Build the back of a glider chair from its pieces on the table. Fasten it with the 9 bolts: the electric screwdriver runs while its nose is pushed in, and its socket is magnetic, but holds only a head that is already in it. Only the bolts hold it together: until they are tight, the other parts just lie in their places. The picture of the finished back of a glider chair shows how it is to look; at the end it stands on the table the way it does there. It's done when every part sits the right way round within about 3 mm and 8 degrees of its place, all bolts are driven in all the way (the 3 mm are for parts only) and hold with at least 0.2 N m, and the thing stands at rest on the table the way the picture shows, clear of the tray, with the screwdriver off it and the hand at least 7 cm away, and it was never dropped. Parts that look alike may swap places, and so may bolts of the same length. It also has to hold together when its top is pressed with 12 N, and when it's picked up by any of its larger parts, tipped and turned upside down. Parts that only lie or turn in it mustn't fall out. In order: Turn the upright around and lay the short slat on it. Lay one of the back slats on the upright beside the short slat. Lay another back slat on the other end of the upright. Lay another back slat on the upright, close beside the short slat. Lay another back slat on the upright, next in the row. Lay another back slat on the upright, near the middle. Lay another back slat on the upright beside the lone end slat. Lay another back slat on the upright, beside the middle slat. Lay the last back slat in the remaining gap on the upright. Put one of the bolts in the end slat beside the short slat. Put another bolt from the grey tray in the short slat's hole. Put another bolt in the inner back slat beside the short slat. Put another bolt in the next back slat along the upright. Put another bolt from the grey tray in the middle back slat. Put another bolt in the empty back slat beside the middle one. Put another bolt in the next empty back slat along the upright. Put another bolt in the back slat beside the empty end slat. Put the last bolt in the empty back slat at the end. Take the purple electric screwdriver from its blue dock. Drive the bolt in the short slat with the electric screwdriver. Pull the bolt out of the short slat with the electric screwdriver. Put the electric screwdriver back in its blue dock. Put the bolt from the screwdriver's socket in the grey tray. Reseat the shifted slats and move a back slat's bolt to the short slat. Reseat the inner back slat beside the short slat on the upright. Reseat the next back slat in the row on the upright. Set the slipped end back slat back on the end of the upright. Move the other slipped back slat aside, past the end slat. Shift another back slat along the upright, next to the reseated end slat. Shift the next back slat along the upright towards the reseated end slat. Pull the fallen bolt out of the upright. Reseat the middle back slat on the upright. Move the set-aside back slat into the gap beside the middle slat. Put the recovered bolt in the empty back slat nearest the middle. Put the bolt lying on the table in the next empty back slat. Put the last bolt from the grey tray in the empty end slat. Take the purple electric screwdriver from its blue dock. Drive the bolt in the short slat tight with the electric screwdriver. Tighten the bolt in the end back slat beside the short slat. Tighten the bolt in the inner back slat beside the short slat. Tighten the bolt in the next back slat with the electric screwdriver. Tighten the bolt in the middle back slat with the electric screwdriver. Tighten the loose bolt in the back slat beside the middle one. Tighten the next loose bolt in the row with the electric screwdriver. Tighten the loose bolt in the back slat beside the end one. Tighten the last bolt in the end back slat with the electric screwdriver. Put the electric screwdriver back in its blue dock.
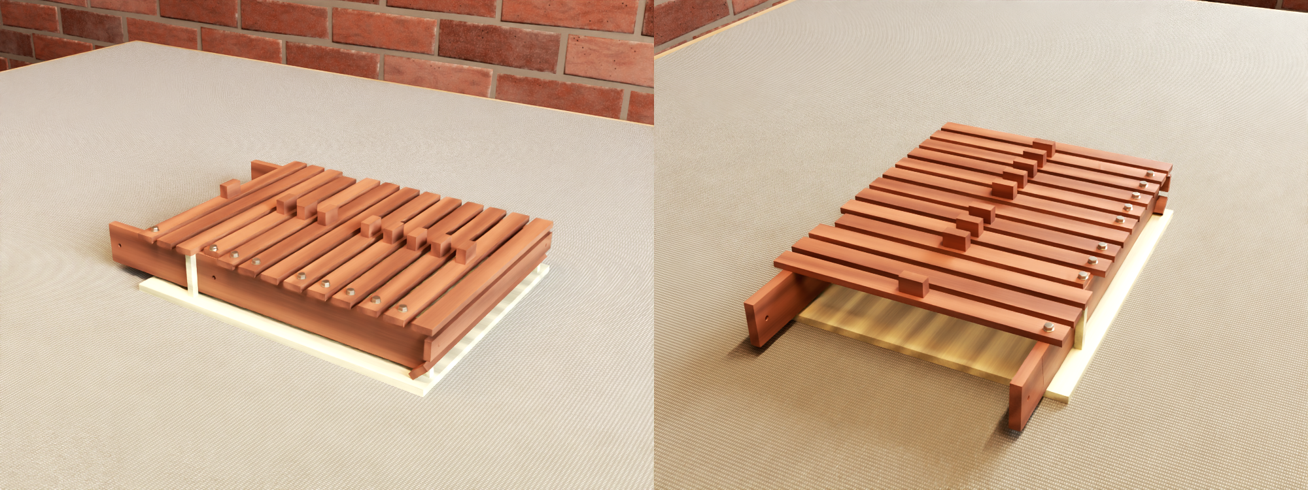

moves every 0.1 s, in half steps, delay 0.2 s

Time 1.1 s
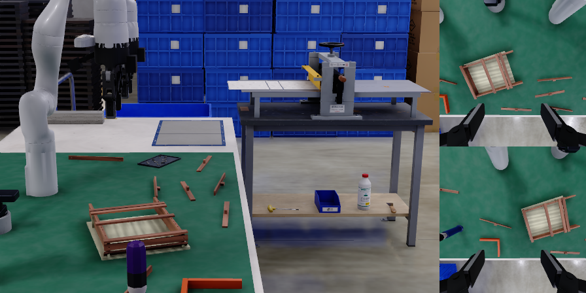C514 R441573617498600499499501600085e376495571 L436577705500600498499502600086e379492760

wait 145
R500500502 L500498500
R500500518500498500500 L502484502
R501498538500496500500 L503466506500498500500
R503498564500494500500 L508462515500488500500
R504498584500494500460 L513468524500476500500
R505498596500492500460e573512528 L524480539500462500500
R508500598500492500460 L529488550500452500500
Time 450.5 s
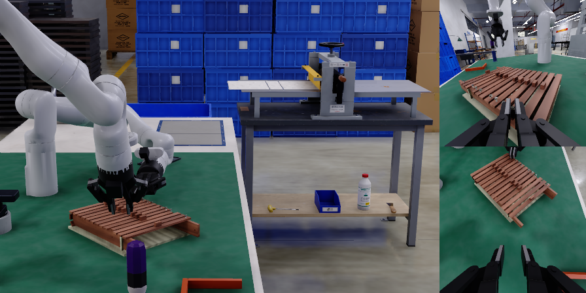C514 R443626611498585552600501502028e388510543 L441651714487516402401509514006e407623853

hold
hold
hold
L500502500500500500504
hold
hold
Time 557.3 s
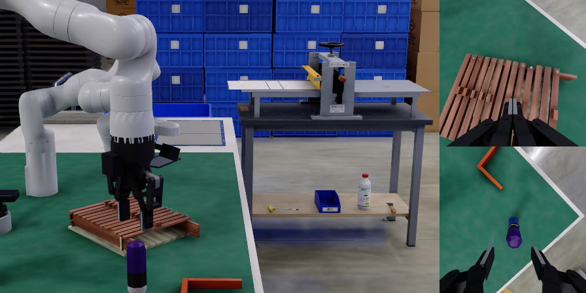C514 R461603529501600503568502427060e387506549 L445638672518588543582510444000e444558715

L505516495503516495500
L502512500
L500508500
hold
hold
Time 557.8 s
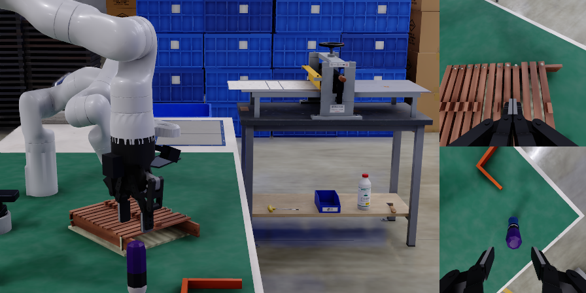C514 R461603529501600503568502426060e388506549 L449643668532584543568511428000e439555709

hold
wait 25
Le492488499
Le481472495
Le473462494
Le471460492
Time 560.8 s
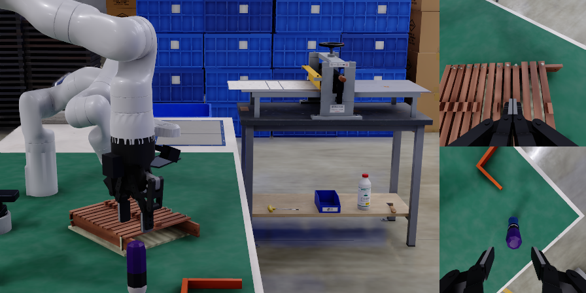C514 R461603529501600503568501426060e387506549 L449643669532584543569511428000e439554709

Le468460490
Le466462491
Le466464491
Le466468489
Le466470489
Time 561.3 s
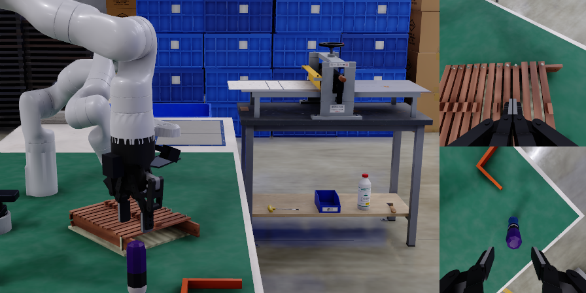C514 R461603529501600503568502426060e387506549 L449643669532584543569511428000e431544707

Le464470489
Le464472487
Le464476487
Le464478485
Le462478485
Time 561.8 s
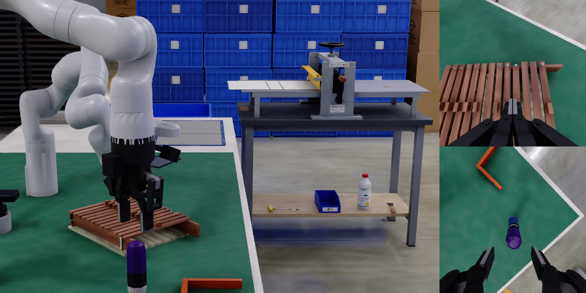C514 R461603529501600503568502426060e387506549 L449643668532584543568511428000e421536704

Le462482485
Le464484485
Le464486485
Le466488485
hold
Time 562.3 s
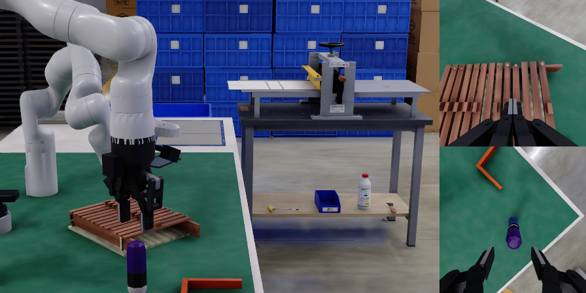C514 R461603529501600503568502426060e387506549 L449643668532584543569511428000e411531699

hold
hold
hold
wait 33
R500514498500492500500 L500506500
R499532496500478500500 L500514500
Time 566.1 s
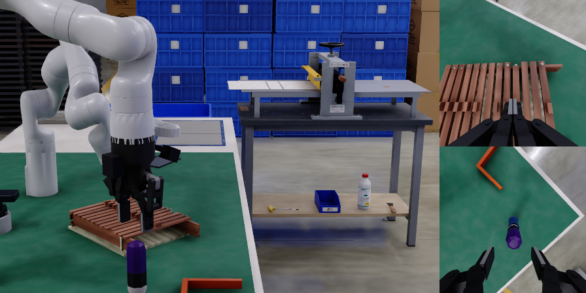C514 R461603529501600503568501426060e387506549 L449643668532584543569511428000e407529698

R499546496500470502500 L498520502500502500500
R500548498500470500500 L500516502
R500552500500478500500 L500512500
R498558500500490500500 L500512500
R500552502 L500510500
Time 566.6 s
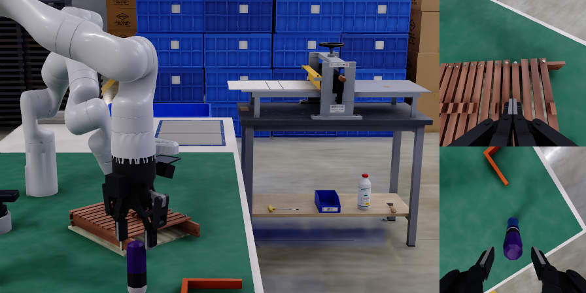C514 R462613528500600503582502442060e389509545 L449646669533585542568510427000e408531697

R500542500 L500510500
R500526500
R500514500
R500506502
hold
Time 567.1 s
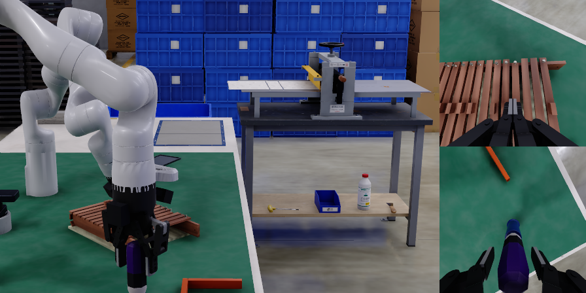C514 R461624528500600503583502444060e391512542 L449647669533584542568510427000e408531696

hold
R500500500500500500460
R500500500500500500460
R500500500500500500460
R500500500500500500460
R498500500500500500490
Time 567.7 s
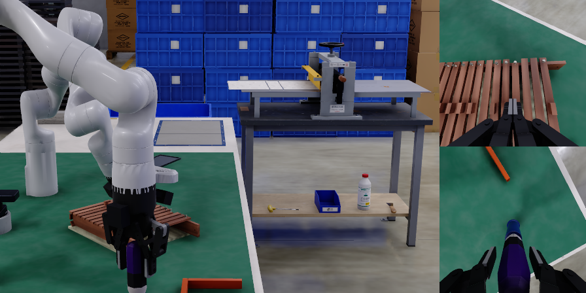C514 R461625528500600503583502444044e391512542 L449647669533584542568510427000e408531696

R498500500500500500490
R498500500500500502490
hold
hold
hold
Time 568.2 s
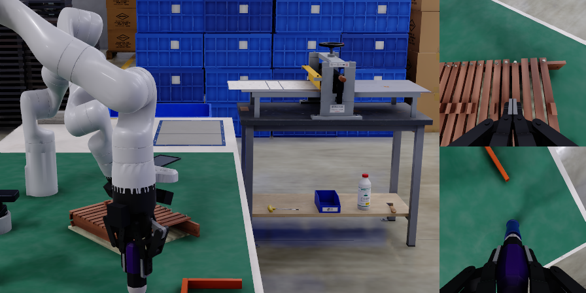C514 R462624528500600503583501444034e391512542 L449647669533584542568510427000e408531696

hold
hold
hold
hold
hold
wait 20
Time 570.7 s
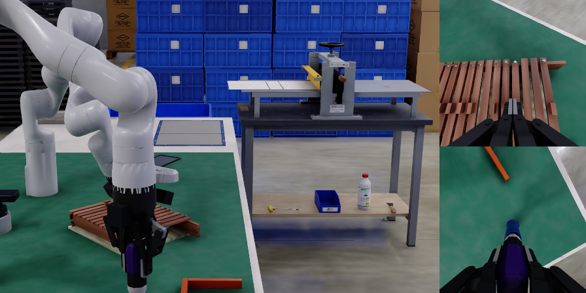C514 R462624528500600503583501444034e391512542 L449647669533584542568510427000e408531696

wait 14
R498482500
R498458502
R500424502
R504406497
R504398497e483482521
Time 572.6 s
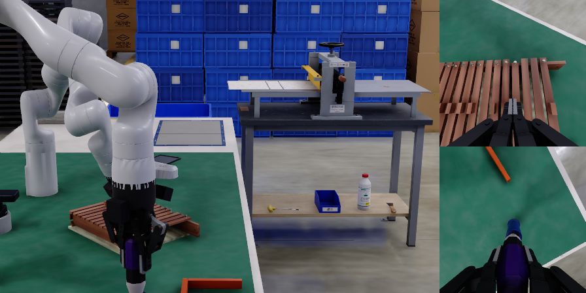C514 R461623528499600503583502444034e391511543 L449647669533584542568510427000e408531696

R504398499
R505398509
R506402525
R503426552
R503456578498504500500
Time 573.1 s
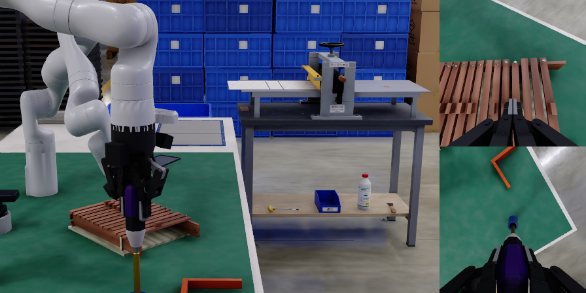C514 R462595529500600503583502444034e387506549 L449647668533584542568510427000e408531696

R507488596
R510502600498504500500
R514510599500504502500e510490529
R518506598500504500500
R524506598500504500500
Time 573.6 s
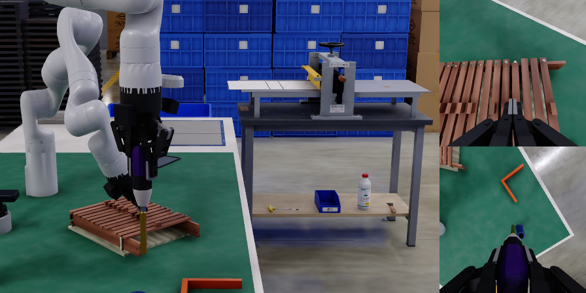C514 R463586549499600502581501442034e386500561 L449647668533584542568510427000e408531696

R526506597500504500500
R526508599500504502500
R528508599500504500500
R528508599500504500500
R529506595500504500500e547512522
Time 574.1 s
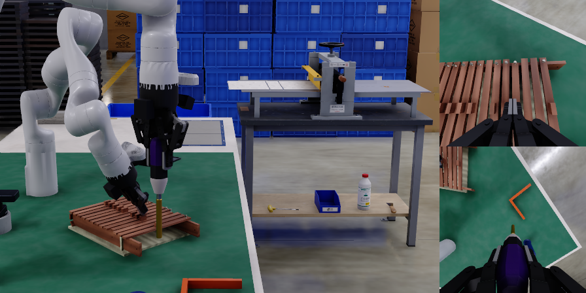C514 R469588576498600501579502439034e393500568 L449647668533584542568510427000e408531696

R529508593498504500500
R529506593498504500500
R530506597500504500500
R531506595500504500500
R529508595500504500500
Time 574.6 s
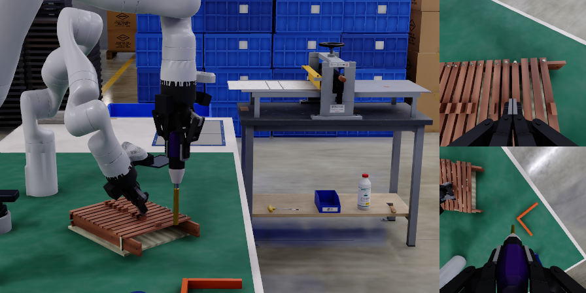C514 R476590599498600500577502436034e406503576 L449647668533584542568510427000e408531696

R530508597500504500500
R529506595500504500500
R529504595498504500500e558534557
R529502595498504500500
R528504597500504500500
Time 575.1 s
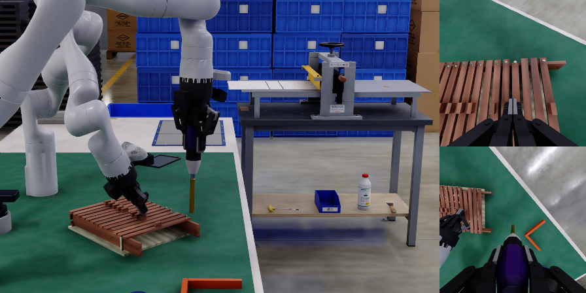C514 R485593627497600500574502432034e421509589 L449647668533584542568510427000e408531696

R519508596500504500500
R506512598500504500500
R485514597500504500500
R468514591500504500500
R451516584500504498500
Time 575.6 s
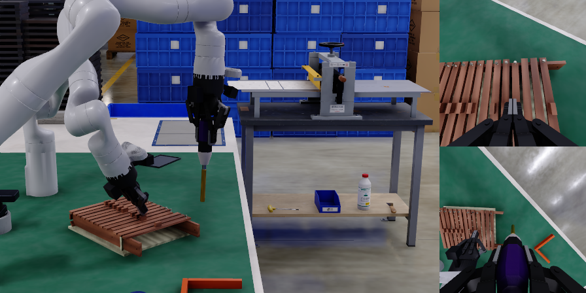C514 R490595653495600499571502429034e433519607 L449647668533584542568510427000e408531696

R440518577498504500500
R439520571
R443524567500502500500e492500527
R455532551
R468536533
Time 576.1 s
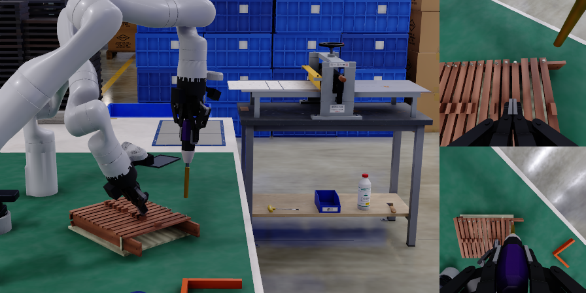C514 R478600675495600498568502427034e431519620 L449647668533584542568510427000e408531696

R486532514
R497522506
R500512500
R500504498
hold
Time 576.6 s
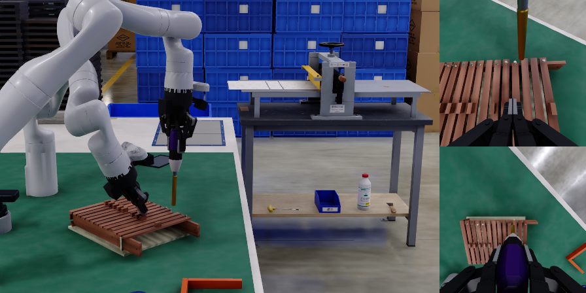C514 R470608683496600498568501426034e431520623 L449647668533584542568510427000e408531696

hold
hold
hold
hold
hold
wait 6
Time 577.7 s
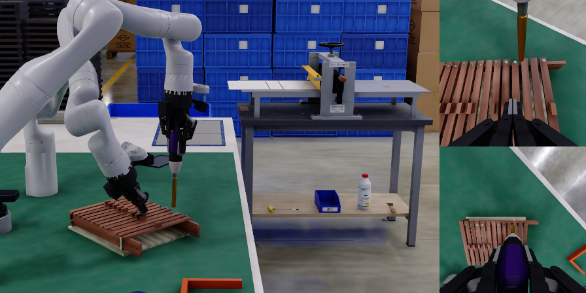C514 R470609683496600498568502426034e431520622 L449647668533584542568510427000e408531696

hold
hold
hold
hold
hold
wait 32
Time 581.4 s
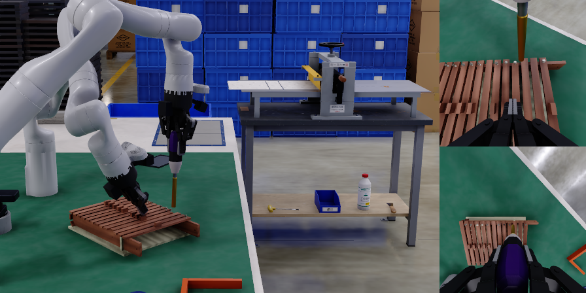C514 R470609683496600498568502426034e431520622 L449647668533584542568510427000e408531696

hold
hold
hold
hold
hold
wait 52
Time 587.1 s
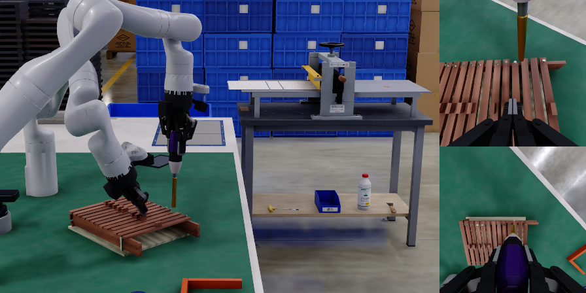C514 R470609683496600498568502426034e431520622 L449647668533584542568510427000e408531696

hold
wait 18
R498498498502500498500
R494496497503500495500
R491496495507500493500
R491496493507500493500
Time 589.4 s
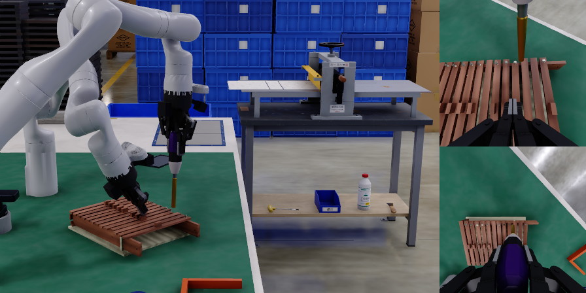C514 R470610683496600498568501426034e430520622 L449647668533584542568510427000e408531696

R495498495
hold
hold
hold
hold
hold
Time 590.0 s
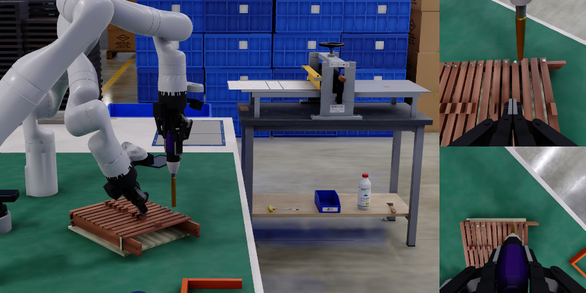C514 R469609682500600502568501426034e427515617 L449647668533584542568510427000e408531696

hold
hold
hold
hold
hold
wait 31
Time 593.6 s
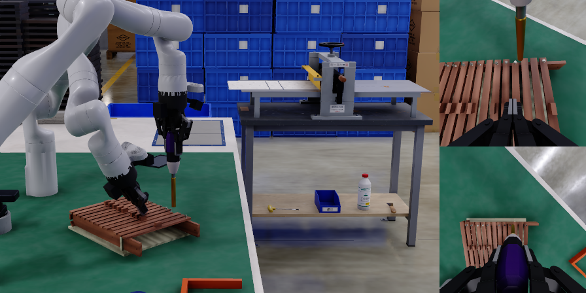C514 R469609682500600502568501426034e427515618 L449647668533584542568510427000e408531696

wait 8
R498498500
R494500503
R491500507
R491502511
R493502509
R497504505
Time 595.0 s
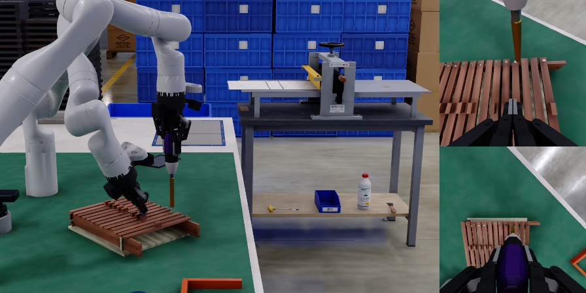C514 R467610683500600502568502427034e427515618 L449647668533584542568510427000e408531696

R498504502
R498504500
hold
R500502498
hold
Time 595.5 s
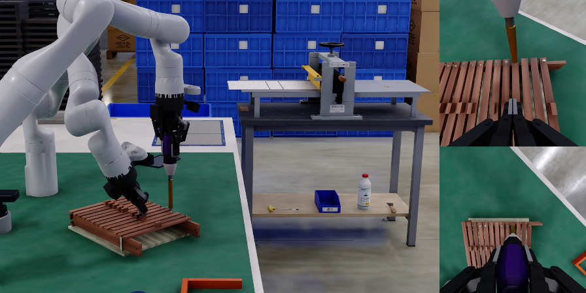C514 R466611684500600502568501427034e427515619 L449647668533584542568510427000e408531696

R500502500
hold
R500500500
hold
R502500500
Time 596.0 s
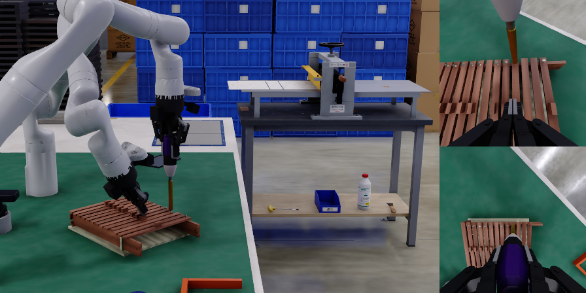C514 R466612684500600502568501426034e427516619 L449647668533584542568510427000e408531696

R502500500
R500500500
R500500500
R500502500
R502504500
